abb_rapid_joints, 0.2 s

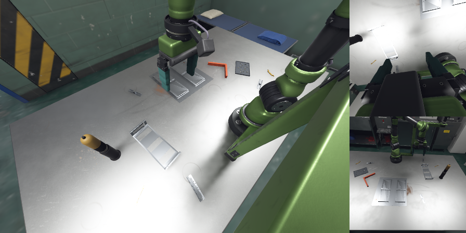R joints -44 2 2 97 -29 97 16, 244 250 284, 0 0 -100, 0 -100 0, 94. Camera 31 455 531, 39 -35 -85, -66 -75 0
MoveAbsJ [-43.9,2.1,1.8,97.3,-29.4,96.6,16.4], vmax, fine, tool0;
g_MoveTo 94.0;

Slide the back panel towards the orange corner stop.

MoveAbsJ [-42.0,1.8,0.2,97.1,-29.6,97.3,18.0], vmax, fine, tool0;
